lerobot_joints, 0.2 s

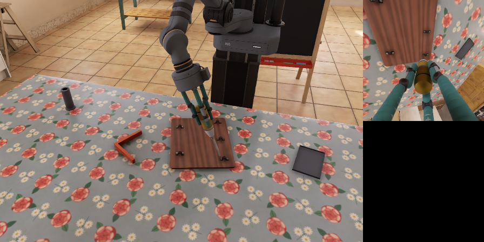R joints 27 -17 44 98 25 50 -112, 620 -18 172, 10 41 -91, -87 47 12, 36. Torso joints 803. Base. Camera 1398 141 766, -76 -24 -60, -29 96 -1
{"j1.pos": 27.0, "j2.pos": -17.2, "j3.pos": 44.2, "j4.pos": 97.6, "j5.pos": 24.9, "j6.pos": 50.1, "j7.pos": -112.1, "grip.pos": 29, "t1.pos": 802.6, "forward.pos": 0.0, "left.pos": 0.0, "turn_left.pos": 0.0}

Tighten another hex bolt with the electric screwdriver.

{"j1.pos": 22.6, "j2.pos": -14.7, "j3.pos": 42.8, "j4.pos": 91.3, "j5.pos": 8.5, "j6.pos": 54.1, "j7.pos": -97.9, "grip.pos": 0, "t1.pos": 802.7, "forward.pos": 0.0, "left.pos": 0.0, "turn_left.pos": 0.0}
